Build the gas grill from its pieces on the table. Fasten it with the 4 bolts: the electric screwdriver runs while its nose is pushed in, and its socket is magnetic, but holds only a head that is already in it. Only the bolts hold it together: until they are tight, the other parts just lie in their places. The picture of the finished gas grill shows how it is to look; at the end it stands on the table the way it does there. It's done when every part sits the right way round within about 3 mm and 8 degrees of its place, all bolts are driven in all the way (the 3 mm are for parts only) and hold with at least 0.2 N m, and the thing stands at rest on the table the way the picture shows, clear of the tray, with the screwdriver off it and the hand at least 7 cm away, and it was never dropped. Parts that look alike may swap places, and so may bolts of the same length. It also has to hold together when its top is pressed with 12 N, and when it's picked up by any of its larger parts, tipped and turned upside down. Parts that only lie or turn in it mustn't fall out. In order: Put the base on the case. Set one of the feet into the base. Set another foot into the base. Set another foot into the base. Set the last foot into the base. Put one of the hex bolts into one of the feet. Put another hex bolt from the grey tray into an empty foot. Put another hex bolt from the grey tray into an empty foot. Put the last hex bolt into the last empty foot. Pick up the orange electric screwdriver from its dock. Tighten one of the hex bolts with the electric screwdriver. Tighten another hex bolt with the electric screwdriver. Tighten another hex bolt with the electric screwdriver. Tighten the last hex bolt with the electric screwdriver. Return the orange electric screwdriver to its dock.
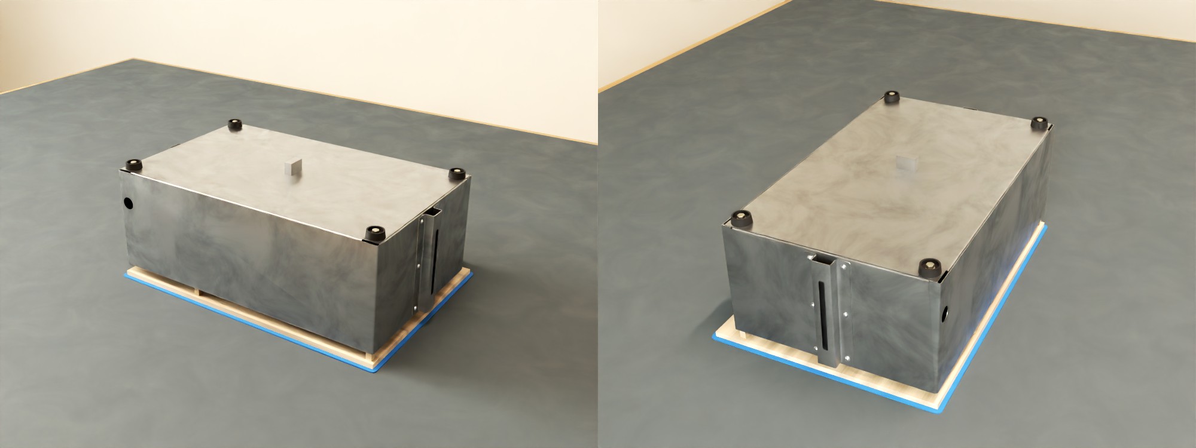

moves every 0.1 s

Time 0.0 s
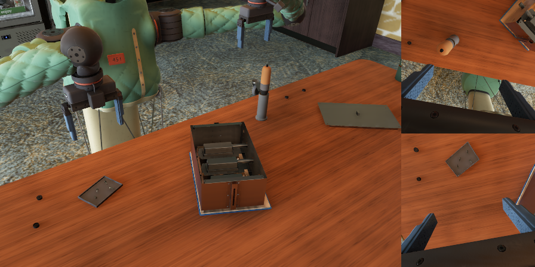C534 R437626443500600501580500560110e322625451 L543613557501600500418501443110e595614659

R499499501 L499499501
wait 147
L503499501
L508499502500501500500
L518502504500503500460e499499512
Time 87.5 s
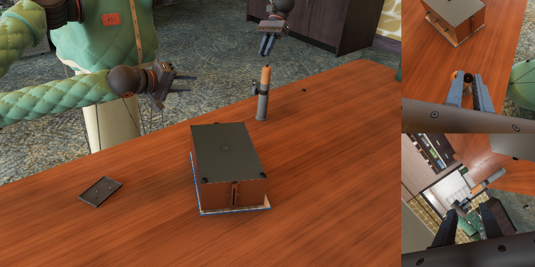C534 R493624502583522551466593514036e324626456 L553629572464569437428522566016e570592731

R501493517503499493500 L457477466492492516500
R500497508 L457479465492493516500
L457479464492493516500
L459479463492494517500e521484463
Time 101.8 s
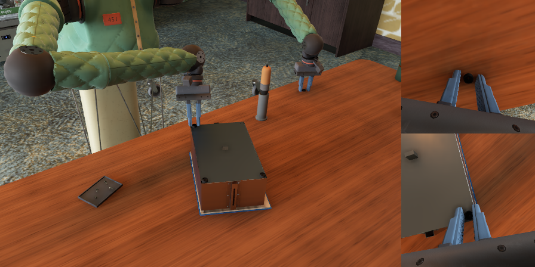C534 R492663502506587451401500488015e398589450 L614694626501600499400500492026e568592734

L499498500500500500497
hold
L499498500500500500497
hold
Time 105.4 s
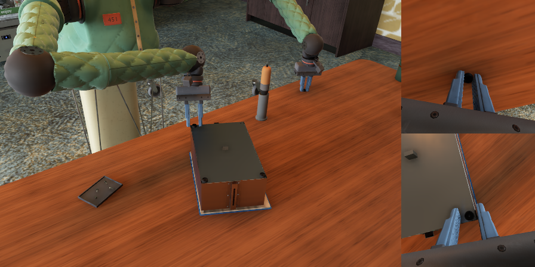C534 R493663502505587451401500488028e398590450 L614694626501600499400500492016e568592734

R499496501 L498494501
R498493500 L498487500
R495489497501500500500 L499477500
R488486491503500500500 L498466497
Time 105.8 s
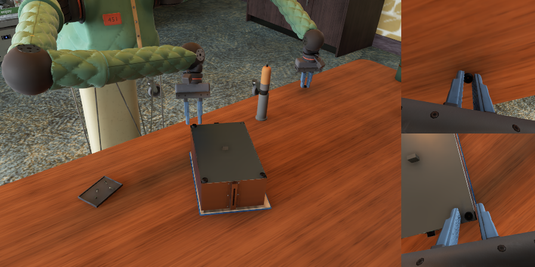C534 R492660501505587452401499488028e397588450 L614688626501600499400500492016e566592735

R480486484505500500500 L495456493
R472487477507500500500e456494492 L490450489
R465488471509500501500 L485449486e503498497
R461489468510501501500e439496494 L482450481
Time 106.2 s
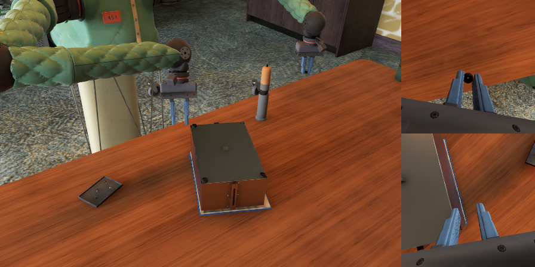C534 R482655492505592460401500488028e378585446 L611669621501600498400501492016e565589737

R459492468511501501500 L481454478e509505488
R461488469510500501500e440495501 L481454473
R461493470510500501500 L479462473e515502480
R464487470510500500500e447496506 L478462471
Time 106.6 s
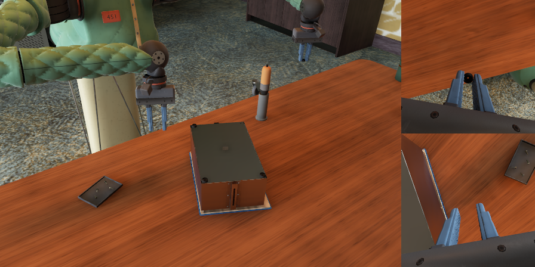C534 R464652477503597476401501489028e351585445 L602650610501600499400501492016e569589732

R462491469510500501500 L475466469e519500473
R462487467510500501500e452496510 L473464464
R462493469510500502500 L472471464e522497465
R464489469509500501500e460497511 L472470461
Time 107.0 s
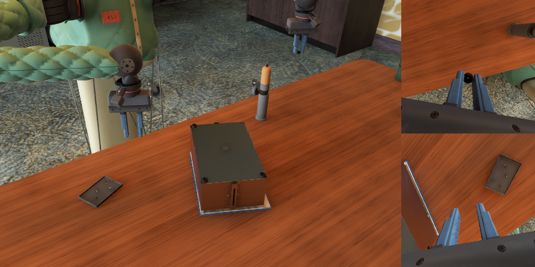C534 R448648463502600491401501489028e327584449 L591636594501600499400501492016e576586721

R467494474509500501500 L471478463
R473490477507500501500 L471474460
R479496485505500501500 L470479462
R487496491503500500500 L470480461
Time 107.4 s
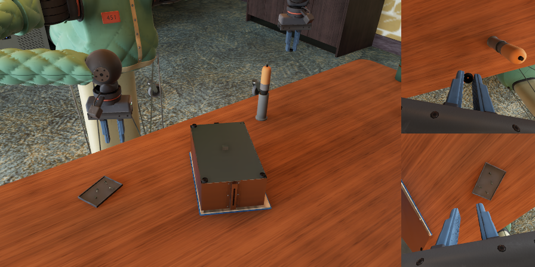C534 R439645455501600500401501489028e315584453 L581628579501600499400501492016e584582706

L468483460
L466485458e517487446
L467487459
L467488460
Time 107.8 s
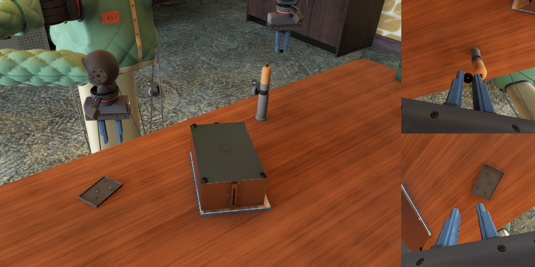C534 R438645454501600501401501489028e313584454 L566621559501600499400501492016e591577686

L466491460e509487445
Re504500498 L466495460
L466498459e505490442
Re505496498 L467501459
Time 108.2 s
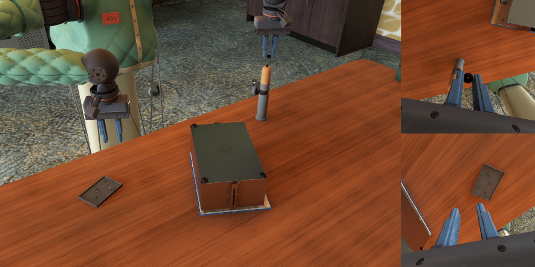C534 R438645454501600501401501489028e313584454 L552620541501600499400501492016e595570664

L468509458500500500500e502501440
L470510458
L472519461
L474522463
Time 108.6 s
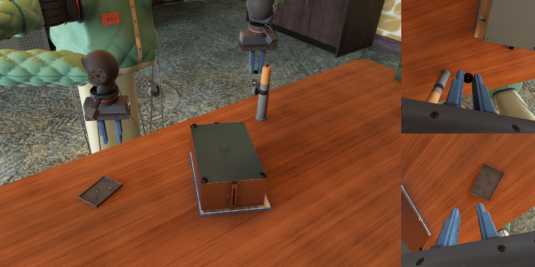C534 R438645453501600501401501489028e313584454 L541626523501600500400501492016e595571641

L477529469e495509454
L480537474
L483542480
L489544486
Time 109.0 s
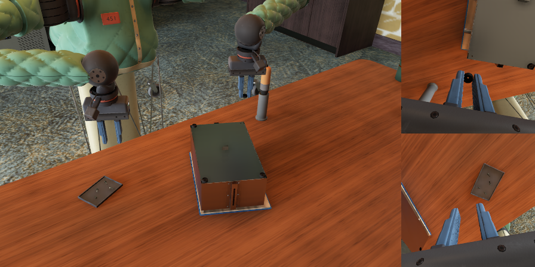C534 R438645453501600501401501489028e313584454 L533643512501600500400501492016e593576625

L494542490e496520480
Re505501498 L497534495
L498521498
L499509501
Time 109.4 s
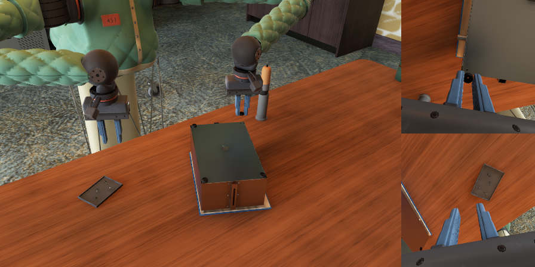C534 R438645453501600501401501489028e313584454 L531656509501600499400501492016e593581619

R499500502
L500500502
L500499501
hold
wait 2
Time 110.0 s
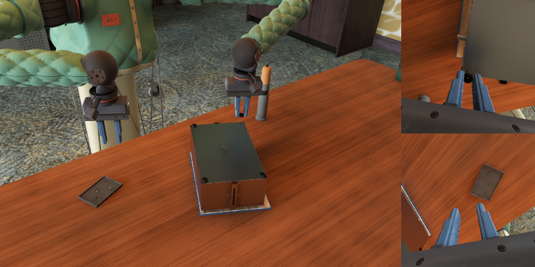C534 R438645453501600501401501489028e313584454 L531657510501600499400501492016e593582619

hold
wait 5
L500503502
L500507503
L500512504
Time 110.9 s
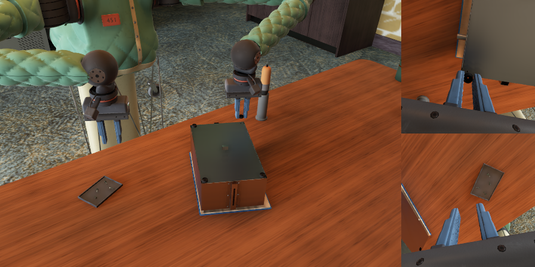C534 R438645453501600501401501489028e313584454 L531659510501600499400501492016e593583620

L500515504
L500513503
L501508502
L501504501
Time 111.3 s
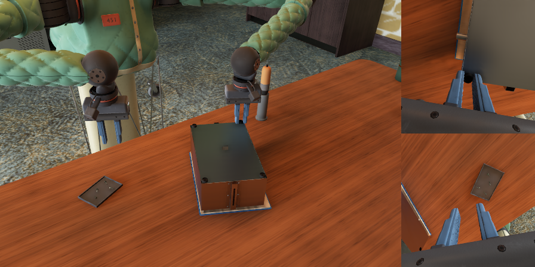C534 R438645453501600501401501489028e313584454 L531664511501600499400501492016e593586620

hold
hold
hold
hold
L500499502
hold
hold
L500499501
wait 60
L500499501500500500513
hold
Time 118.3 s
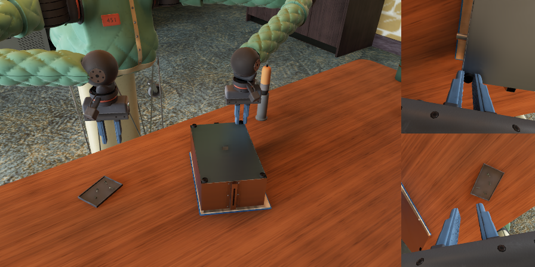C534 R438645453501600501401501489028e313584454 L531664511501600499400501492022e593586620

hold
hold
R500499502
R498502502499497497500 L500497502
R497507503497493494500 L501494502
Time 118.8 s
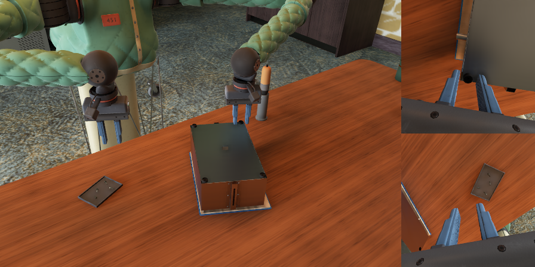C534 R438645454501600501401502488028e312584455 L531665511501600499400501492029e593586620

R494515504493487490500 L504489505
R493522504490482485506 L508486509
R491526505488479483500 L517484517
R491528505485477482500 L527484523e506494529
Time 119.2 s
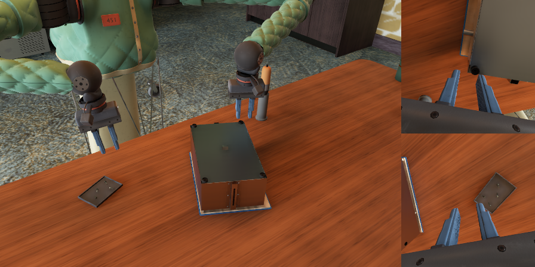C534 R435655454523597492409518463034e298590461 L535659514501600499400501492029e594585626

R490529506483477483500 L537485529
R490529506481478483500 L540487533
R490531506480479484500 L539489535
R490529504478479484500 L539485534
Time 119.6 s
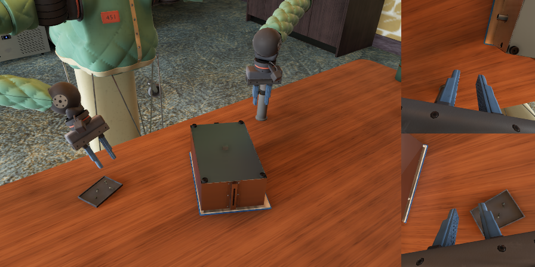C534 R431668456550584479432524431034e281595472 L551654528501600499400501492029e596583646

R490527504477482485500 L535485532e500496540
R490526504478484487500e480515518 L532487530
R493517504485489492500 L521491521
R497507502492495496500 L512494511
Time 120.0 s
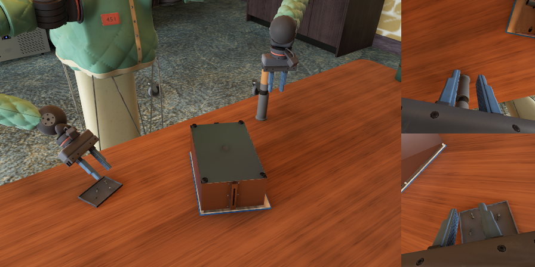C534 R428677457570566471453511412034e271599480 L564648540501600499400501492029e596581662

R499504501497499498500 L505500505500500500500
R500502501498499499500 L504499504
R499501501498499499500 L503498505
R499501502498499499500 L503497505
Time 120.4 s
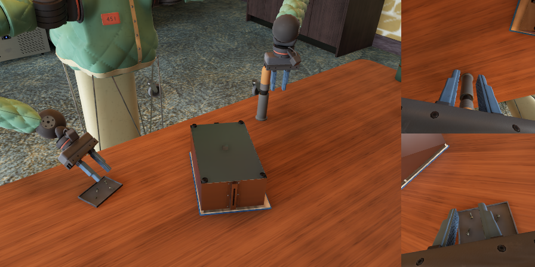C534 R428679457571563470455509411034e271600481 L565649541501600499400501492029e596581664

R498502502498499499500 L503497505
R499501502498499499500 L503497504
R500501501498499499500e501508500 L504498504
R500501501498499499500 L504498504
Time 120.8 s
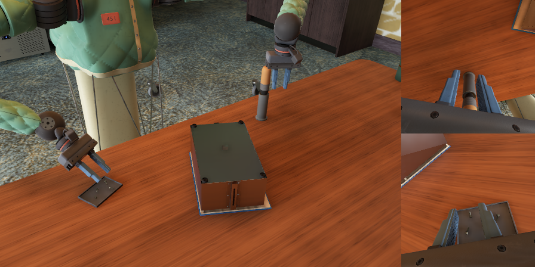C534 R428680457573561469457507410034e270602482 L567648543501600499400501492029e595581666

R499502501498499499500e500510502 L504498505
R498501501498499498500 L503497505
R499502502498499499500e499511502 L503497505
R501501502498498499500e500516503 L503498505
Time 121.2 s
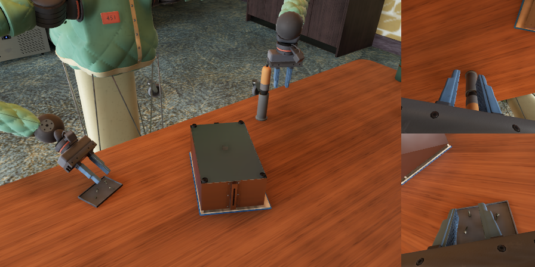C534 R427681458574559469458505409034e269605483 L568648544501600499400501492029e595581668

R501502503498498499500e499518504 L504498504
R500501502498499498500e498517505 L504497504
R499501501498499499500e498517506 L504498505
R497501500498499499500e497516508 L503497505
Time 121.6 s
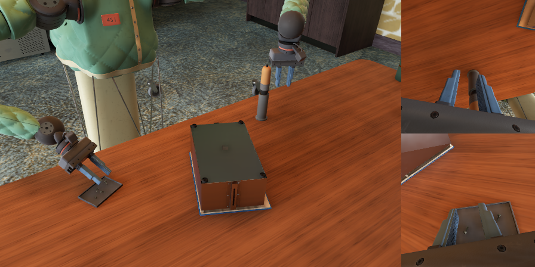C534 R428682458576557469460503408034e267611486 L570647546501600499400501492029e595582670

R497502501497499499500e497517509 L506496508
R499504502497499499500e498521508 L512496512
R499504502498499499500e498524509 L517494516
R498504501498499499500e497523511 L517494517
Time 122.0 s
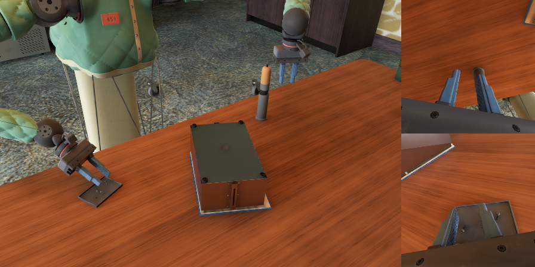C534 R427684458578555469462501407034e265618491 L575646551501600499400501492029e594582676

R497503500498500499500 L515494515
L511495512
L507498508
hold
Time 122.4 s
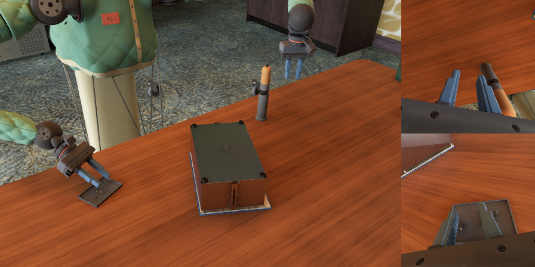C534 R426685458578554468462500407034e264621493 L580644556501600499400501492029e593582682

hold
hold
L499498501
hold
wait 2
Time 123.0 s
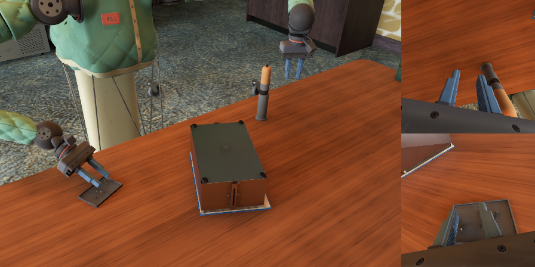C534 R426685458578554468462500407034e264621493 L580644556501600499400501492029e593582682

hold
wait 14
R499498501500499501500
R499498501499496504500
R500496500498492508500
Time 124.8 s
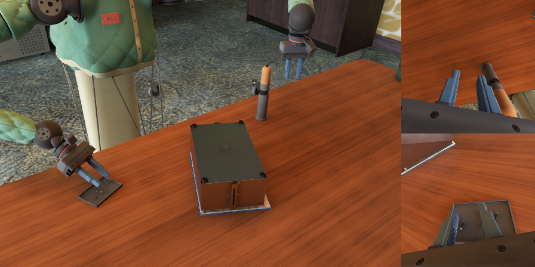C534 R427685458577557470466497406034e264619492 L580644556501600499400501492029e593582682

R500494499497487512500e507493489 L500499501
R499493498496483515500
R499494499496480516500e511497487
R499492498496478517500
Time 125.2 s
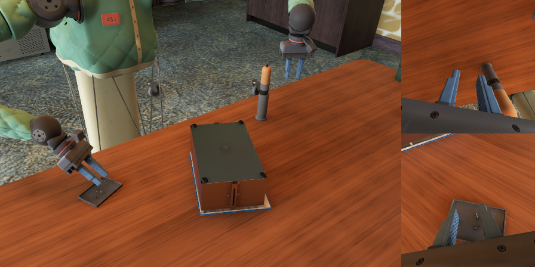C534 R427682457571569483488488401034e267615488 L580644556501600499400501492029e593582682

R499493497497475517500
R498492496498472516500
R498493495499471515500
R498494495500471514500
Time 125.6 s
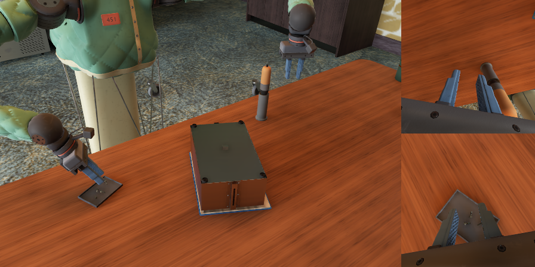C534 R428679456553585508536487408034e274616481 L580644556501600499400501492029e593582682

R499494494501471513500
R499495493502470512500
R499496492503469511500
R498498492504468509500
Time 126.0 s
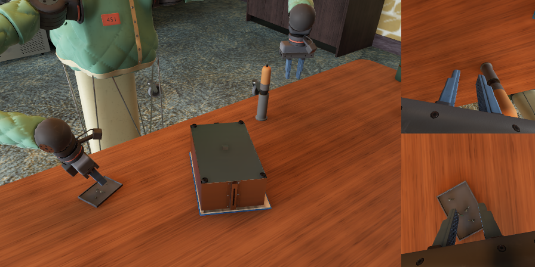C534 R428678453530591530574498432034e286622474 L580644556501600499400501492029e593582682

R498499492506469507500
R498499492507469507500
R498499492509469506500
R498501493511470505500
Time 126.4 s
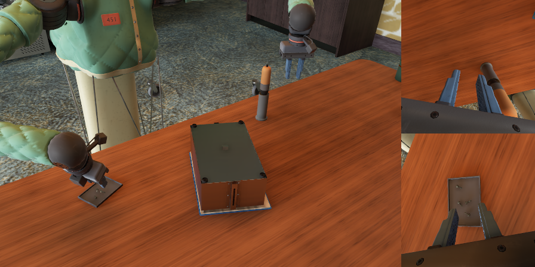C534 R428678451505587549596510473034e301627466 L580644556501600499400501492029e593582682

R498502493512471503500
R498502493513471502500e542504483
R498503493515471502500e542490479
R498503494516472501500e543482478
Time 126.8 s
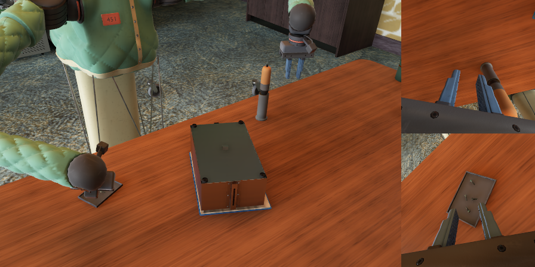C534 R427680448478575562598513518034e317628459 L580644556501600499400501492029e592582682

R499503496516477500500e539483481
R499502497515480499500e536486485
R499505498514482499500e537482485
R499507498514483499500e539472483
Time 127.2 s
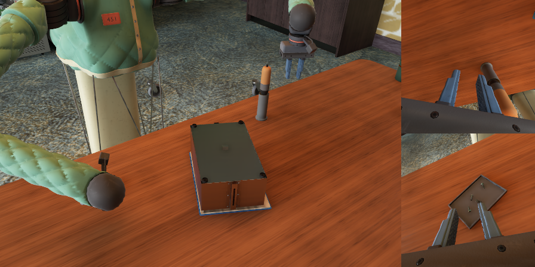C534 R427681447460561569588504547034e330620453 L580644556501600499400501492029e592582682

R499509498513485499500e541469484
R498507499509490500500e531481490
R498503500505495500500
Re512500498
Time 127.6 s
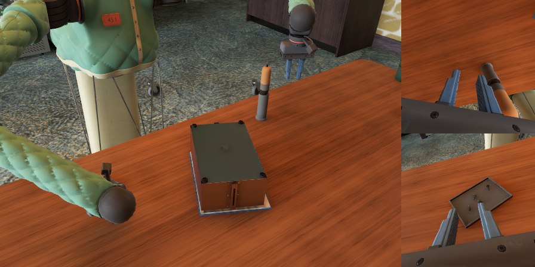C534 R426684447451552570581498558034e340610449 L581645556501600499400501492029e592582682

R498500500
hold
hold
hold
hold
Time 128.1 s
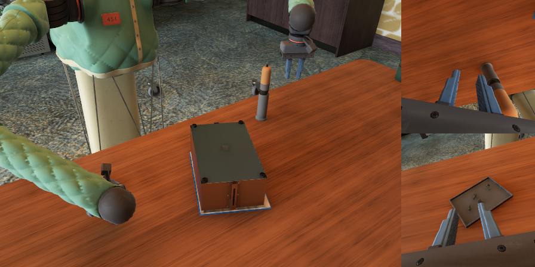C534 R426684446451552570581498558034e341609448 L580644556501600499400501492029e592582682

hold
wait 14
R498500502500500500497
R496502506e504499499
R493505510500501499500e501495499
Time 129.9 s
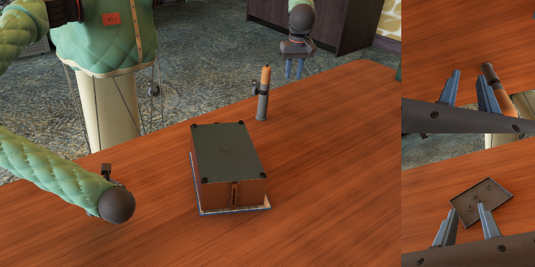C534 R426685447451552570581498558032e340609448 L580644556501600499400501492029e592582682

R491507514500502499497e499491499
R490507513500503500500e501491499
R493508508500502500497e506494498
R497507503
